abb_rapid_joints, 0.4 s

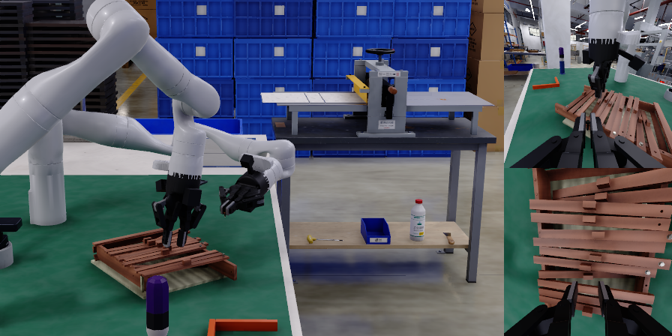R joints 12 47 -37 88 28 67 70, 444 -83 98, -16 -12 -98, 79 58 -20, 30. L joints -21 103 -95 52 -156 -86 -91, 565 57 123, -47 -87 -18, -89 46 8, 6. Camera 585 -1731 669, 2 97 -24, 100 -2 0
T_ROB_R: MoveAbsJ [11.6,47.4,-37.3,87.8,27.8,66.6,69.9], vmax, fine, tool0;
T_ROB_R: g_MoveTo 29.8;
T_ROB_L: MoveAbsJ [-20.6,103.2,-95.1,52.3,-156.2,-85.9,-91.0], vmax, fine, tool0;
T_ROB_L: g_MoveTo 6.0;

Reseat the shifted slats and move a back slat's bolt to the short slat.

T_ROB_R: MoveAbsJ [12.0,49.2,-36.2,90.1,29.1,62.8,68.8], vmax, fine, tool0;
T_ROB_L: g_MoveTo 0.0;
